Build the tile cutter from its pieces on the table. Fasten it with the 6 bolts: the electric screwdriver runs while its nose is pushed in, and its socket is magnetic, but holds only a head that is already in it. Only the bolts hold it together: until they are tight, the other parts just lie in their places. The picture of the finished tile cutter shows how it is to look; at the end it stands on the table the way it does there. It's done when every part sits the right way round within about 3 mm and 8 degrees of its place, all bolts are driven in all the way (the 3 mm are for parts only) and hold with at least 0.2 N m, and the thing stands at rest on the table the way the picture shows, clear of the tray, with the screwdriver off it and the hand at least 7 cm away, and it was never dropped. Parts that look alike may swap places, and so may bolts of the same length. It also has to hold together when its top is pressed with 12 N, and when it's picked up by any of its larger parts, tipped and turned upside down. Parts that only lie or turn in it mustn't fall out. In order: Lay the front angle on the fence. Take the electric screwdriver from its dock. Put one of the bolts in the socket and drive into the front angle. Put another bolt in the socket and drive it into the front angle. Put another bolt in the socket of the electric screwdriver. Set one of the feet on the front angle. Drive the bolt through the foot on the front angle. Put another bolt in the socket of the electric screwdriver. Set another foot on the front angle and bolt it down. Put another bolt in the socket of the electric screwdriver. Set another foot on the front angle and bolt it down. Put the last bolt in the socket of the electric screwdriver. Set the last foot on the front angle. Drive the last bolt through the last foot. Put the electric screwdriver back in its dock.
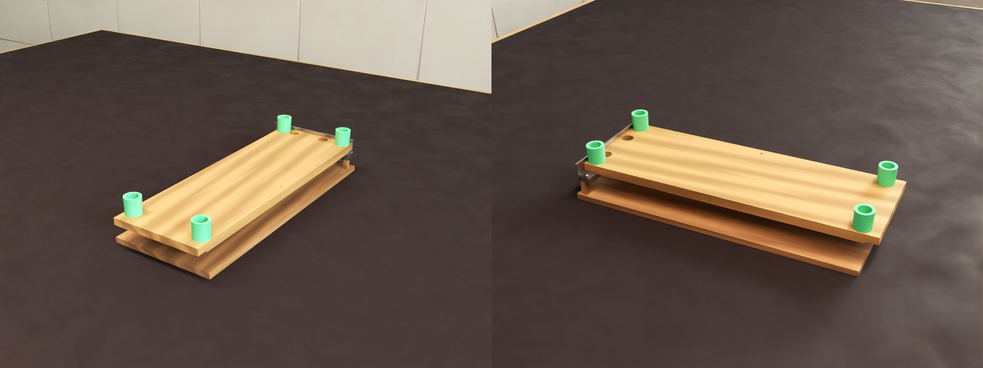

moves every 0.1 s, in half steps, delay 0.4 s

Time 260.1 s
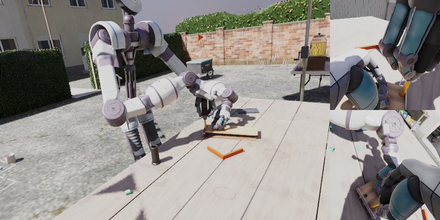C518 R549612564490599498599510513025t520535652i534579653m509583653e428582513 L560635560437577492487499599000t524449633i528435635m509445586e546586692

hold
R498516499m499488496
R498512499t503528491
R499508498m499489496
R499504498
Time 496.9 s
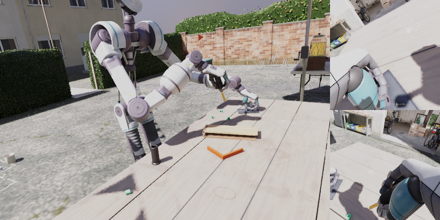C518 R580577586521593532589496455025t522535653i533579653m508582653e455587534 L650643646502600493408505538000t524450632i528433635m509445583e536577732

L436480447466504520500
L436480447466504520500
L436480447464506519500i500502499
L434480447464506519500
L434482445466506520500
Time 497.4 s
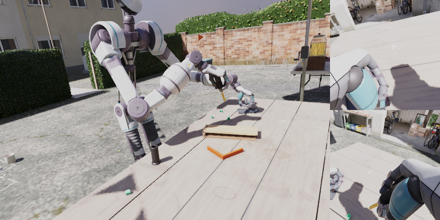C518 R580577586521593532589496455025t522535653i533579653m508582653e455587534 L635633633487594468409501541000t524449632i528433635m509445583e532576737

L434484445465506522500
L436484445465504522500
L436484447464504519500
L434486447464504519500
R501506502 L435486449468504518500
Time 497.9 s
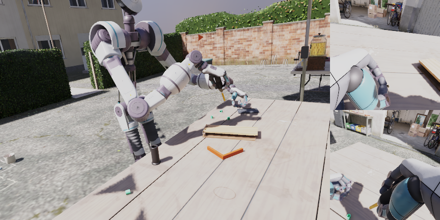C518 R580577586521593532589496455025t522535653i533579653m508582653e455587534 L616627617470576442411499545000t525449632i528433635m509445583e524581737

R507518504501500498500 L442486455471504517500
R511524505 L456488465476504512500
R509520505 L469492475483504510500
R505510505 L485494486
R501504502
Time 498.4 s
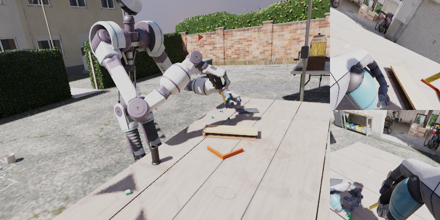C518 R580579586521593532589496455025t522535653i533579653m508582653e455587534 L599621603457549424413498549000t525449632i528433635m509445583e513591731

hold
L498500499
hold
hold
hold
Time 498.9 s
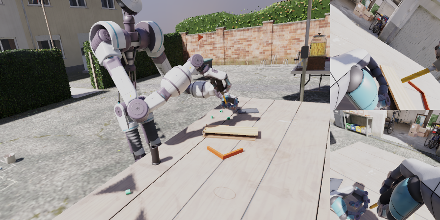C518 R582582587521592532589495455025t522535653i533579653m508582653e454589536 L593619598453538421414498550000t525449632i528433635m509445583e508595726

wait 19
L500500500
hold
hold
hold
Lt501497499
hold
hold
hold
hold
hold
hold
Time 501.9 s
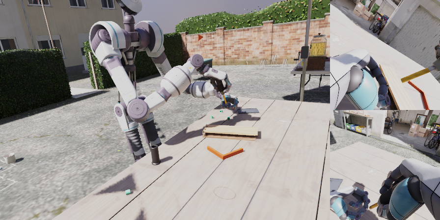C518 R582582587521592532589495455025t522535653i533579653m508582653e454589536 L593619598453538421414498551000t525449633i528433635m509445583e507595726

hold
hold
hold
hold
hold
hold
hold
hold
hold
hold
hold
hold
hold
hold
hold
Rm500487494
hold
Ri498490497
hold
hold
hold
hold
hold
Rm500487495
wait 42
R499498502
R502506507498502499500
R505514512497502497500
R506520516497502497500
R504518516496502499500
R503516511496502499500
R503512505
R502508501
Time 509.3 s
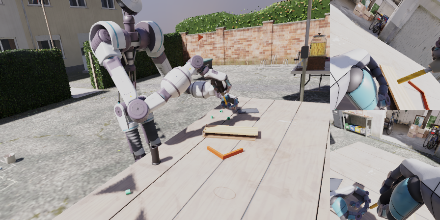C518 R583585589523593531589494454025t522535653i533579653m508582653e454589537 L593619598453538421414498551000t525449633i528433635m509445583e507595726

hold
hold
hold
hold
hold
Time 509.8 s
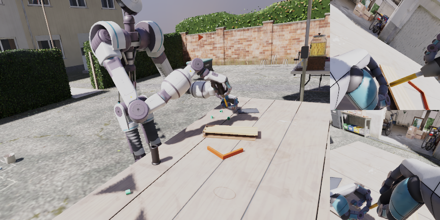C518 R584589590524593529588492453025t522535653i533579653m508582653e453591540 L593619598453538421414498551000t525449633i528433635m509445583e508595726

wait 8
Li500502500
hold
hold
Lt500497498
R499500502
R501502502
R501504502
R502504501
R502506501
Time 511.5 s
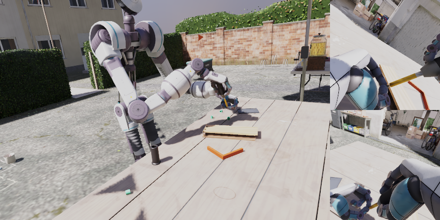C518 R584589590524593529588492453025t522535653i533579653m508582653e453591540 L593619598453538421414498551000t525449633i528434635m509445583e507595726

R501506502 L500498500
R501506502
R503508503 Lt502496498
R503508503
R501508502
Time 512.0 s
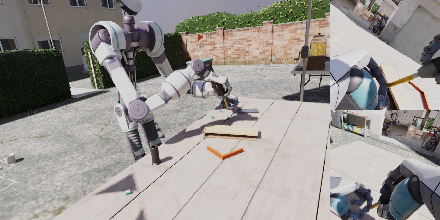C518 R584591591524593529588492453025t522535653i533579653m508582653e453591540 L593619598453538421414498551000t523449633i528434635m509445583e507595726

R501508502 Lt503497498
R501508502
Li501503498
Lt504497498m500500499
R499506502 Lt502497499i501505497m500500498
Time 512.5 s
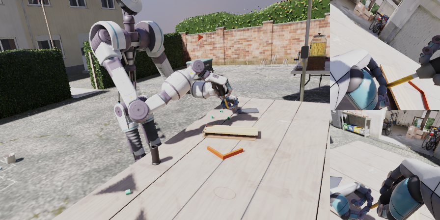C518 R585592591524593529588492453025t522535653i533579653m508582653e453592541 L593620598453538421414498551000t522449633i527433636m509445583e508595726

hold
L497496497498500499500t502497499i501506496m500500498
Lm500500498
L498494499
R502502501 L498494499i501506497m500499498
